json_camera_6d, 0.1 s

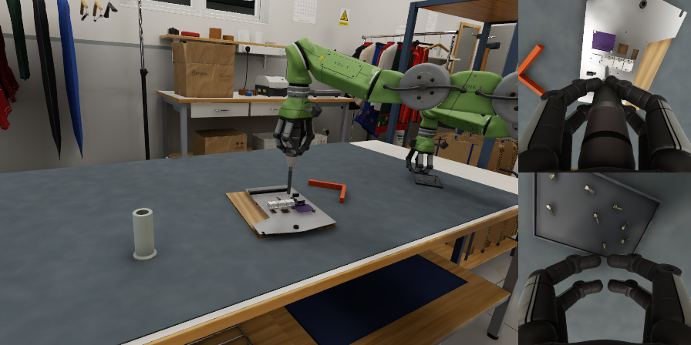R 622 2 1285, -10 94 31, -1 31 -95, 6, tips 19 -11 131, 18 11 131, -18 11 130, -18 -10 130. L 98 -64 924, -5 94 35, -85 14 -50, 3, tips 22 8 143, 18 -11 144, -18 -10 144, -18 16 145. Base. Camera 404, 6 -95 -31
{"right": {"position": [0.622, 0.002, 1.285], "rotation": [0.995, 0.100, 0.021, -0.012, 0.314, -0.949], "gripper": 0.006, "thumb": [0.019, -0.011, 0.131], "index": [0.018, 0.011, 0.131], "middle": [-0.018, 0.011, 0.130], "ring": [-0.018, -0.010, 0.130]}, "left": {"position": [0.098, -0.064, 0.924], "rotation": [0.518, 0.320, -0.793, -0.854, 0.139, -0.501], "gripper": 0.003, "thumb": [0.022, 0.008, 0.143], "index": [0.018, -0.011, 0.144], "middle": [-0.018, -0.010, 0.144], "ring": [-0.018, 0.016, 0.145]}, "base": [0.000, 0.000, 0.000]}

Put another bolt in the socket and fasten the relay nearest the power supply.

{"right": {"position": [0.623, 0.002, 1.285], "rotation": [0.995, 0.100, 0.021, -0.012, 0.314, -0.949], "gripper": 0.006, "thumb": [0.019, -0.011, 0.131], "index": [0.018, 0.011, 0.131], "middle": [-0.018, 0.010, 0.130], "ring": [-0.018, -0.010, 0.130]}, "left": {"position": [0.098, -0.063, 0.925], "rotation": [0.518, 0.321, -0.793, -0.854, 0.139, -0.502], "gripper": 0.000, "thumb": [0.018, -0.004, 0.137], "index": [0.018, 0.012, 0.131], "middle": [-0.018, 0.012, 0.131], "ring": [-0.018, -0.011, 0.131]}, "base": [0.000, 0.000, 0.000]}
